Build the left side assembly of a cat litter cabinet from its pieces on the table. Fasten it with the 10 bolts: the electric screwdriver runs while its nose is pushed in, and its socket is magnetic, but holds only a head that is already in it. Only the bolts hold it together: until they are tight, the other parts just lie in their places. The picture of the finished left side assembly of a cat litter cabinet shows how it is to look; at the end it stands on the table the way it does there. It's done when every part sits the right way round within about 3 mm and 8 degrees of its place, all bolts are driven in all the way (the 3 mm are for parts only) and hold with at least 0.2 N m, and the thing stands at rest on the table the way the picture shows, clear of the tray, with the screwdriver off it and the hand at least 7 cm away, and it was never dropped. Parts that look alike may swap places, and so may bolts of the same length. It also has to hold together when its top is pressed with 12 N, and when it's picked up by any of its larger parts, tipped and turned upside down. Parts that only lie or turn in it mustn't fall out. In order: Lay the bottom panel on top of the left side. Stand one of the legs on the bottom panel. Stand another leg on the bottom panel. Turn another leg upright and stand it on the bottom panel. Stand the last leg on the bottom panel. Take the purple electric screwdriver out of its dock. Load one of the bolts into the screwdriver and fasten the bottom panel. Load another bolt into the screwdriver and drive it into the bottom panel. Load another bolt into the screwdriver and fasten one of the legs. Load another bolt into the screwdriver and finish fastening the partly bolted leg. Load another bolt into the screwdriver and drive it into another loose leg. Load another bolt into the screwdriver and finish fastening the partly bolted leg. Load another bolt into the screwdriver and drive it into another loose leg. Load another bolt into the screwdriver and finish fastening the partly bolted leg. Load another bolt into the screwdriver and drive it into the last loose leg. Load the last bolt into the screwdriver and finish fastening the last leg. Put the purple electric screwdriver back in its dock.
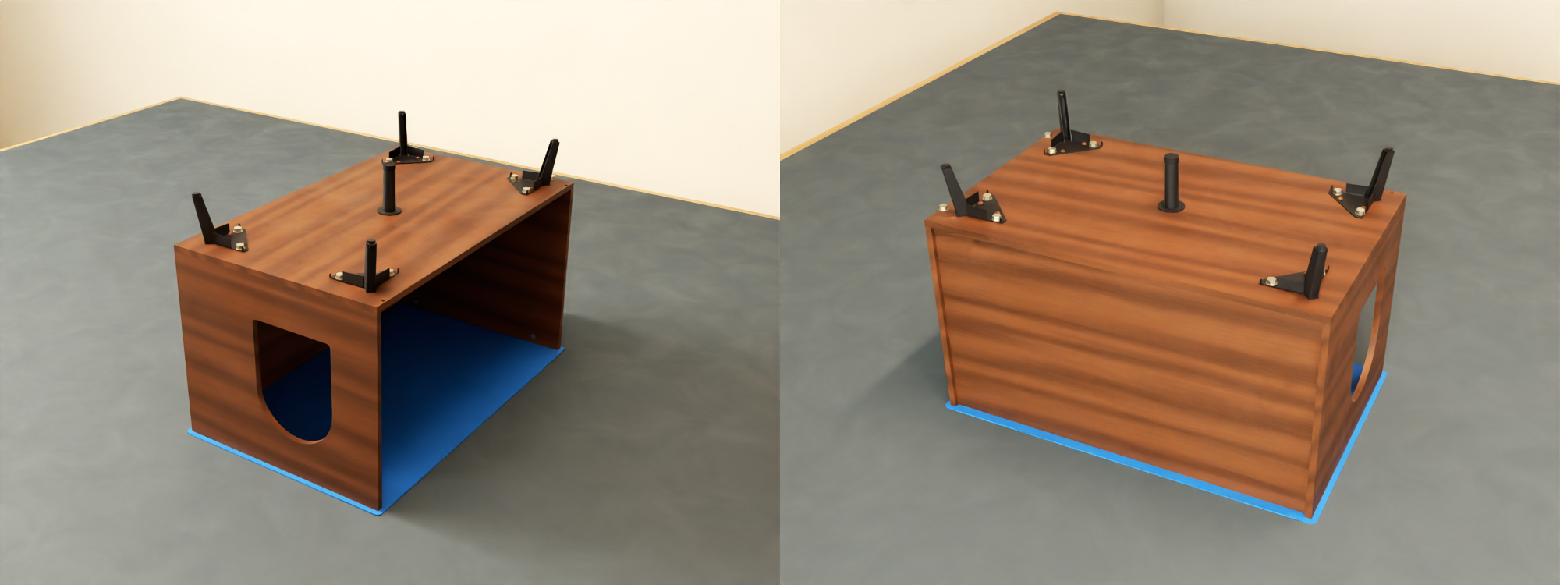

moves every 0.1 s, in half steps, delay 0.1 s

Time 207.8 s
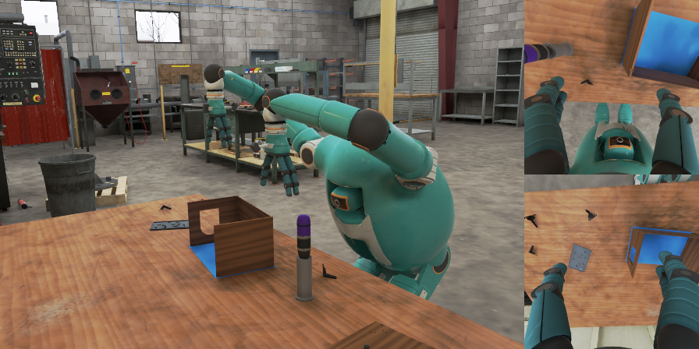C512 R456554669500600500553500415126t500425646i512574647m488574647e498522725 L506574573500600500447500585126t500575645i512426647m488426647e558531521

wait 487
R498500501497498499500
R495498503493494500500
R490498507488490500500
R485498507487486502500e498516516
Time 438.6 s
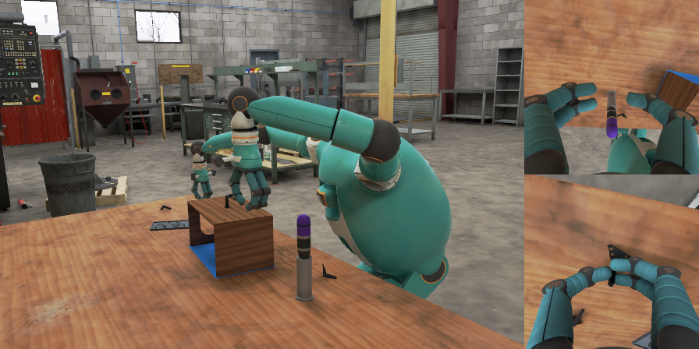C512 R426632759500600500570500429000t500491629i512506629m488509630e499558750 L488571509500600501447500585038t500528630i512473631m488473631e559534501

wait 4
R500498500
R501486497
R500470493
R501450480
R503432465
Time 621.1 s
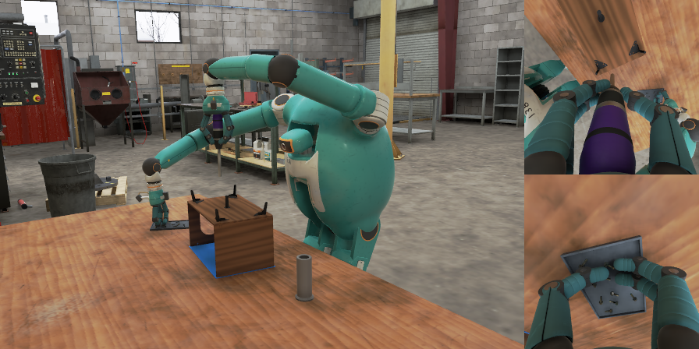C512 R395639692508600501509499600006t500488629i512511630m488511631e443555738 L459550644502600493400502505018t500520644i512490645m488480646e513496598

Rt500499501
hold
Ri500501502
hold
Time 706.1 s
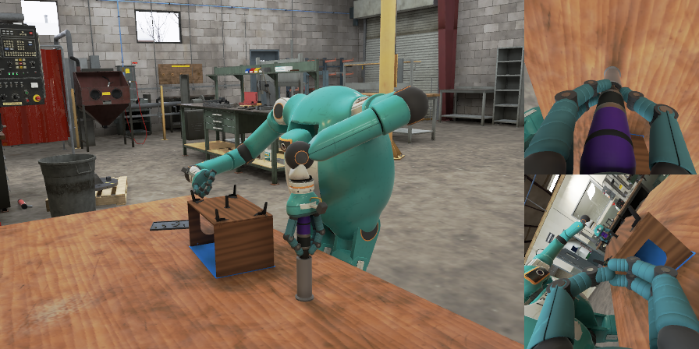C512 R447594667537500407443579477000t500496628i512504630m488504630e477583774 L522605530505600497415502448017t500519644i512492645m488479645e588519545

hold
hold
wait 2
L498500501t500476489i500505498m500528487
L498498501t500490496i500502499m500511496
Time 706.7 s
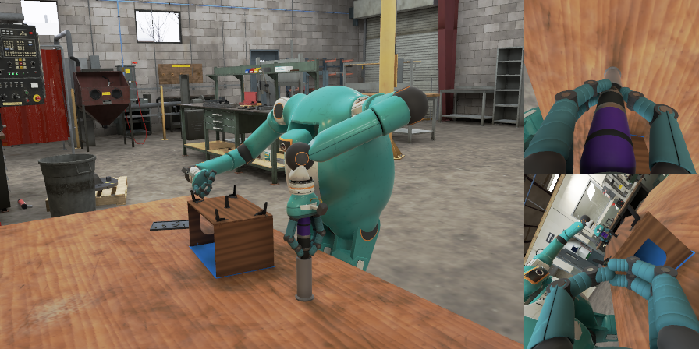C512 R447594667537500407443579477000t500496628i512504630m488504630e477583774 L523606530505600497415503448017t500519644i512492645m488479645e588519545

Lt500501500i500499500m500499500
Lt500502500i500498500m500498500
L500496500t500503500i500497500m500498500
Lt500503500i500496500m500497500
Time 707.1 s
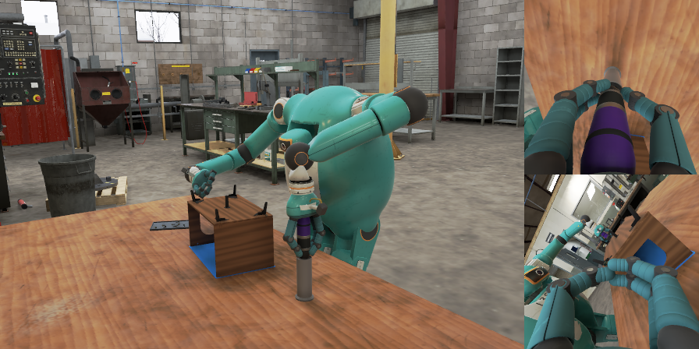C512 R447594667537500407443579477000t500496628i512504630m488504630e477583774 L522606530505600497415503448021t500522645i512490646m488477646e588519545

Lt500512500i500479500m500488500
Lt500514500i500477500m500487500
Lt500508500i500483500m500492500
Li500493500m500499500
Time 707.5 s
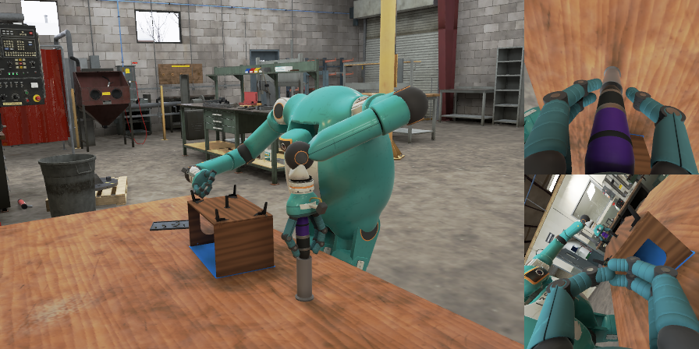C512 R447594667537500407443579477000t500496628i512504630m488504630e477583774 L522605530505600497415503448044t500532645i512474646m488468646e588519545

Lt500502501i500495501m500499501
hold
Lt500502500
L498496501i500499500
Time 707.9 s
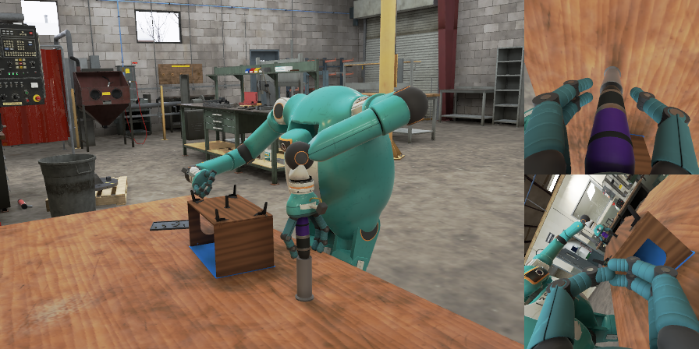C512 R447594667537500407443579477000t500496628i512504630m488504630e477583774 L522605530505600497415503448055t500536646i512465647m488464647e588519545

L498490504501500502500
L497488507503500505500
L495492508505500508500
L494496506
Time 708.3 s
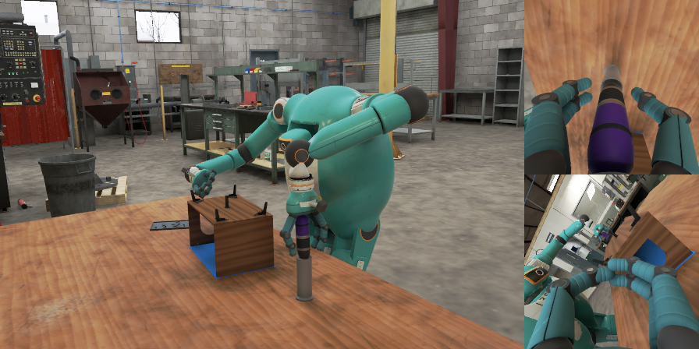C512 R447594667537500407443579477000t500496628i512504630m488504630e477583774 L522604531503600498415502448056t500537645i512464647m488464647e589519545

hold
hold
hold
hold
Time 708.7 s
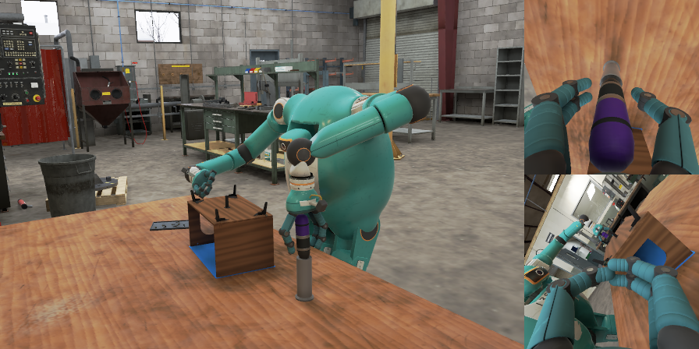C512 R447594667537500407443579477000t500496628i512504630m488504630e477583774 L521603532501600500415501448056t500537645i512464647m488464647e589519545

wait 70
L500502500t500498500i500502500m500502500
L498508504496498498500t500491499i500508499m500508499
L496510505495498496500t500484497i500513498m500513498
L497510502495500496500t500479494i500517496m500517496
L500508500t500505501i500496500m500496500
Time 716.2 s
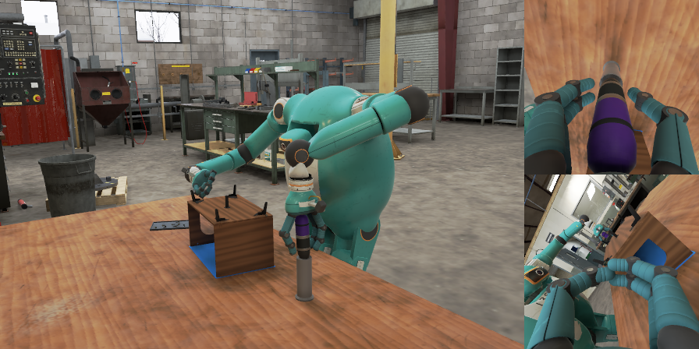C512 R447594667537500407443579477000t500496628i512504630m488504630e477583774 L521605532502600498415501447041t500529644i512471646m488471646e588519545

L502508499t500512503i500491502m500491502
L502508499t500515503i500489502m500489502
L500504500t500506501i500496501m500495501
Lt500501500m500499500
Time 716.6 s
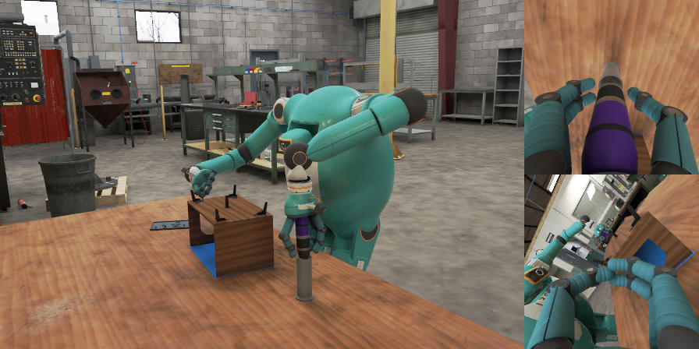C512 R447594667537500407443579477000t500496628i512504630m488504630e477583774 L521606532503600497415501447048t500533645i512468647m488468647e587520545

hold
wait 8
L499504498
L499506498
hold
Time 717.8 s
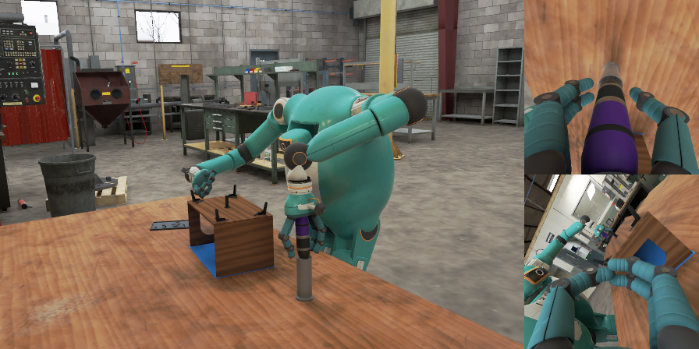C512 R447594667537500407443579477000t500496628i512504630m488504630e477583774 L521606532503600496415501447051t500535645i512467647m488467647e587520544

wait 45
Lt500498500i500503500m500502500
Lt500489500i500511500m500511500
Lt500488500i500512500m500512500
Lt500489500i500511500m500511500
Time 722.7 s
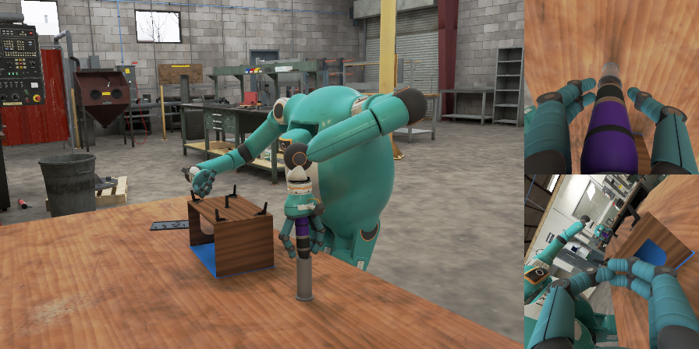C512 R447594667537500407443579477000t500496628i512504630m488504630e477583774 L520606532503600496415501447039t500529646i512473647m488472647e587520544

Lt500493498i500506498m500505498
Lt500484494i500514495m500512496
Lt500479490i500518493m500517494
Lt500472486i500524491m500522492
Lt500472485i500524490m500522491
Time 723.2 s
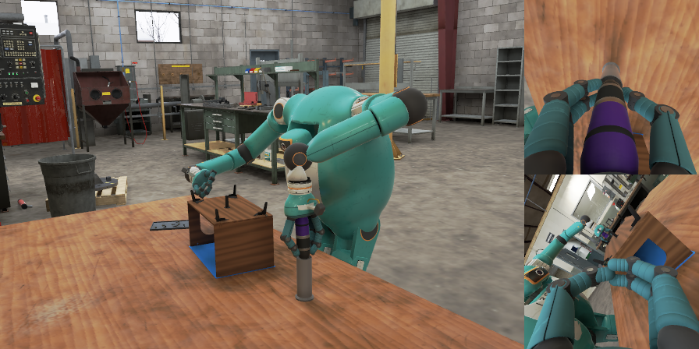C512 R447594667537500407443579477000t500496628i512504630m488504630e477583774 L521607532503600497415501447022t500520644i512480646m488481645e587520544

Lt500470485i500525490m500523491
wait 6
L499500498
L499490498503500501500
L499480498504500502500
L500470500502500503500i500525489
L501464502502500503500
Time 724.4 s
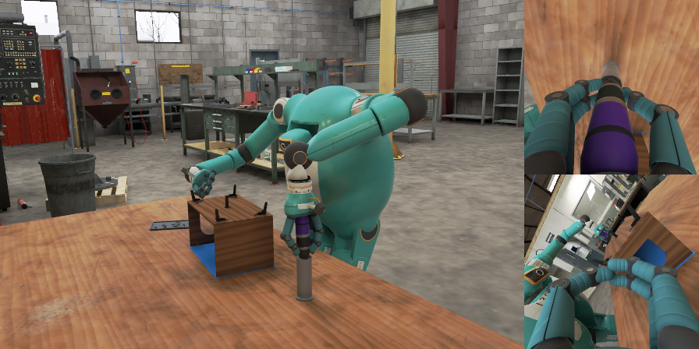C512 R447594667537500407443579477000t500496628i512504630m488504630e477583774 L520605532503600498415501447022t500520644i512480646m488482646e588519545

L500458500504500502500
L500450500
L499440498
L498432501
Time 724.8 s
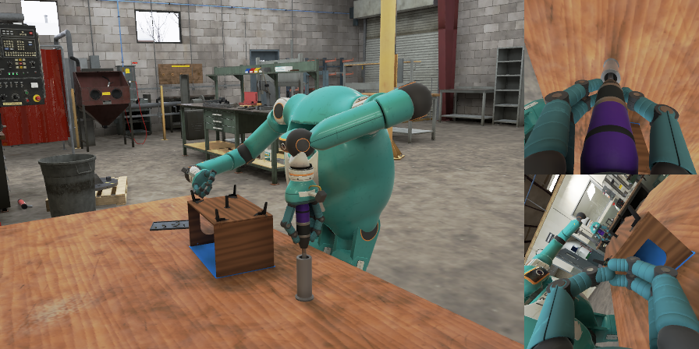C512 R447594667537500407443579477000t500496628i512504630m488504630e477583774 L521596532501600500415501447022t500520644i512480646m488482646e591516545

L500430500
L500430500
L500430500
L500434500
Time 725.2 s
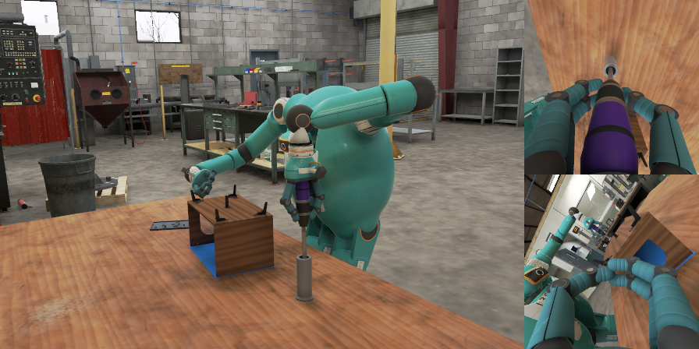C512 R447594667537500407443579477000t500496628i512504630m488504630e477583774 L521582532501600500415501447022t500520644i512480646m488482646e593512546

L503448501
L500464500
L500482500
hold
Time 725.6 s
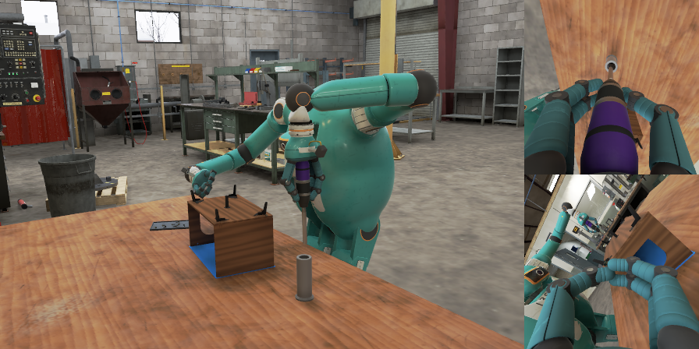C512 R447594667537500407443579477000t500496628i512504630m488504630e477583774 L521570532501600500415501447022t500520644i512480646m488482646e594509547

hold
hold
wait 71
L500496500
L500480500
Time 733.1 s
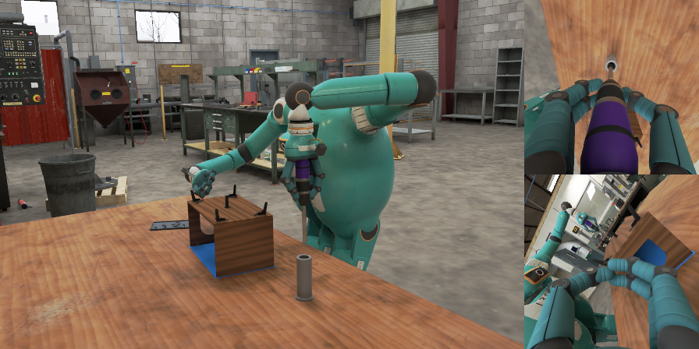C512 R447594667537500407443579477000t500496628i512504630m488504630e477583774 L521570532501600500415501447022t500520644i512480646m488482646e593509547

L501460502
L501436504e502478506
L498422508
L486434523500496500500
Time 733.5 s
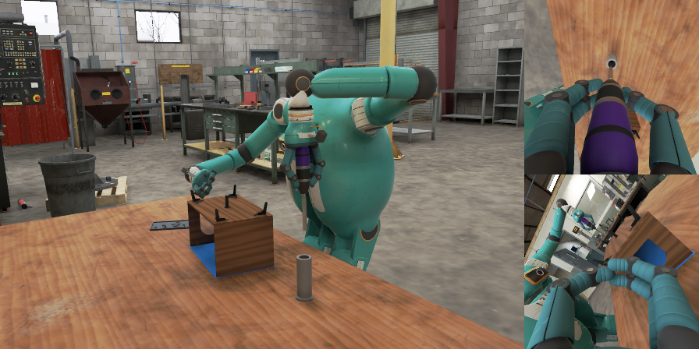C512 R447594667537500407443579477000t500496628i512504630m488504630e477583774 L521560533501600500415501447022t500520644i512480646m488482646e594507548

L474456541500494500500
L462482563500490500500
L451492579500488500500
L447498591500486500500
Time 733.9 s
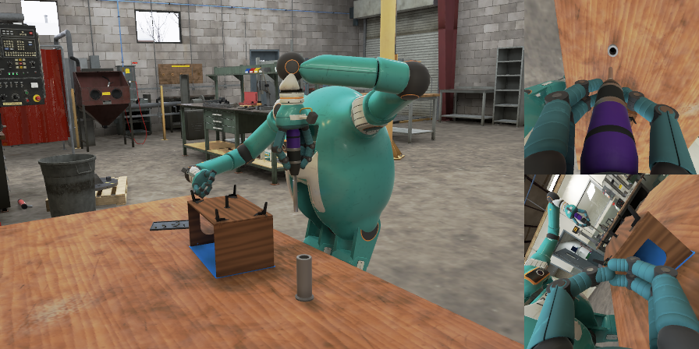C512 R447594667537500407443579477000t500496628i512504630m488504630e476583774 L515553543501600500418500442022t500520644i512480646m488482646e589504548

L445498595501486502500e446486504
L445496595501486502500
L446494597501486502500
L447498594500486500500t500471485
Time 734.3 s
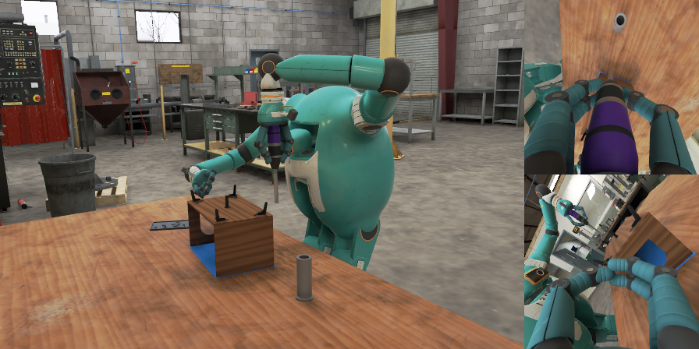C512 R447594667538500407443579477000t500496628i512504630m488504630e477583774 L503552563500600500425500434022t500520644i512480646m488482646e578502549

L448498593500486500500
L447498594501486502500
L446500593501486502500e423486528
L444498594501486502500
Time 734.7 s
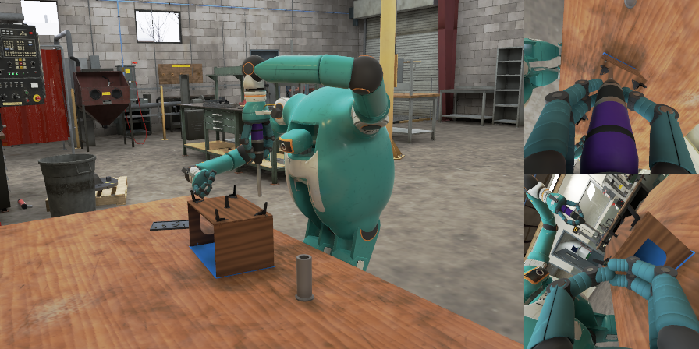C512 R447594667537500407443579477000t500496628i512504630m488504630e477583774 L491552583500600500432500427022t500520644i512480646m488482646e562500552

L444498594501486502500
L447498594501486502500
L449498595501486502500i500525489
L449498595501486502500
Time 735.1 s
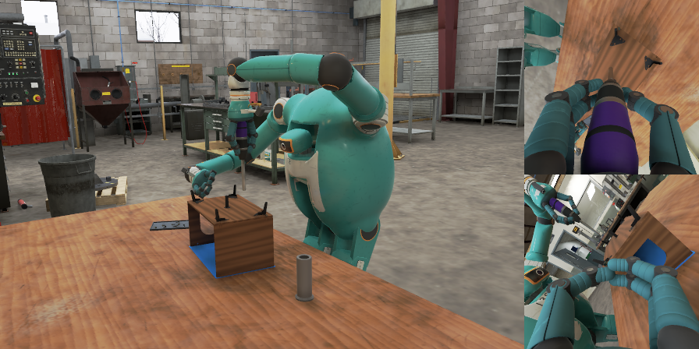C512 R447594667537500407443579477000t500496628i512504630m488504630e477583774 L479552604499600500440499420022t500520644i512480646m488482646e544498561

L447498594500488500500
L446500597500488500500e430488572
L448500596501486502500
L449496595501486502500
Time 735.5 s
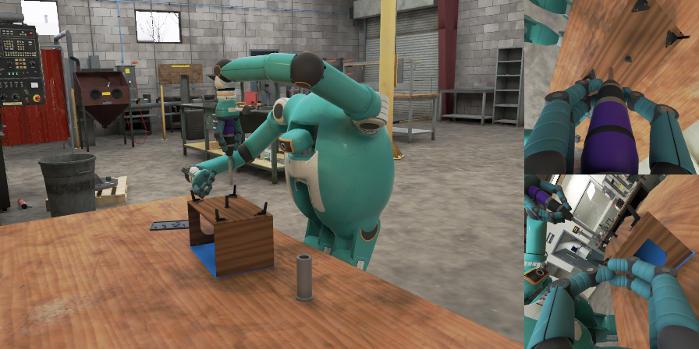C512 R447594667537500407443579477000t500496628i512504630m488504630e477583774 L468553624499600500448500414022t500520644i512480646m488482646e528496575

L451494596501486502500
L449496598499486503500
L447500599499486503500
L446500597501486502500
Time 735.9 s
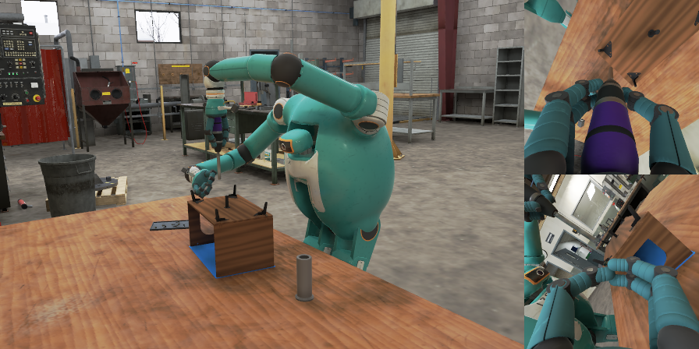C512 R447594667537500407443579477000t500496628i512504630m488504630e477583774 L457552645499600500458499409021t500520644i512480646m488482646e515495593

L446498593501486502500
L452498581501488502500
L463500567501490502500
L477510541
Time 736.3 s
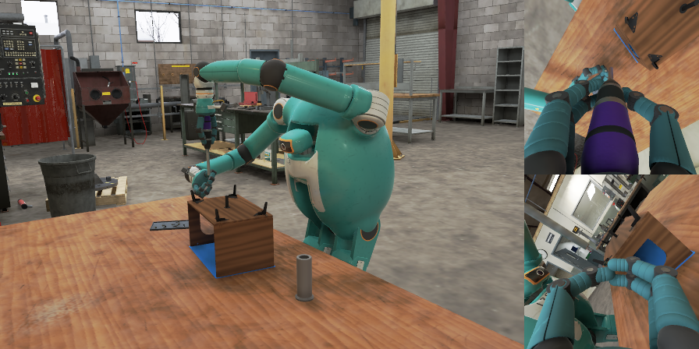C512 R447594667537500407443579477000t500496628i512504630m488504630e477583774 L446552664499600500467500406021t500520644i512480646m488482646e507498617

L488520518499498503500
L495518503
hold
hold
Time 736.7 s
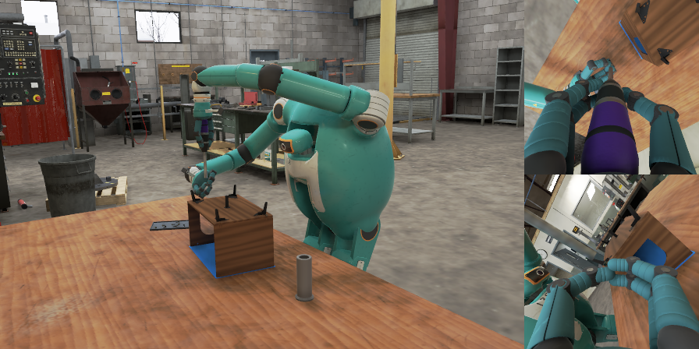C512 R447594667537500407443579477000t500496628i512504630m488504630e477583774 L444556668498600500468499405021t500520644i512480646m488482646e506502625

hold
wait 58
L502502499
L506508494
L507510493m500522490
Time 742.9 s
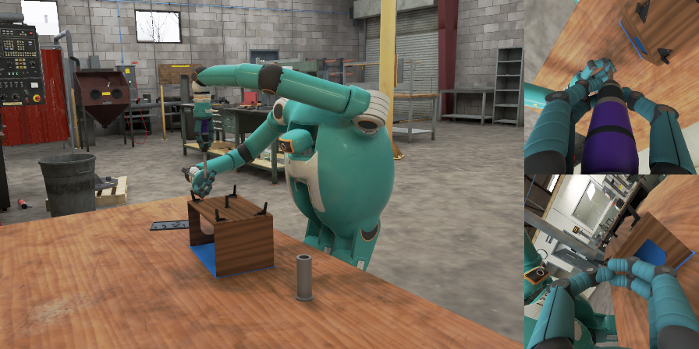C512 R447594667537500407443579477000t500496628i512504630m488504630e477583774 L444556668498600500468499405021t500520644i512480646m488482646e506501624

L504508495
L502506499
hold
L502500499
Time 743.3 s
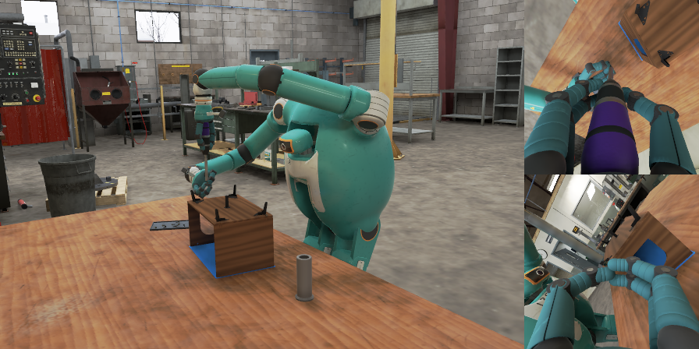C512 R447594667537500407443579477000t500496628i512504630m488504630e477583774 L445558667498600500468499405021t500520644i512480646m488482646e506502622

L502500499
hold
hold
hold
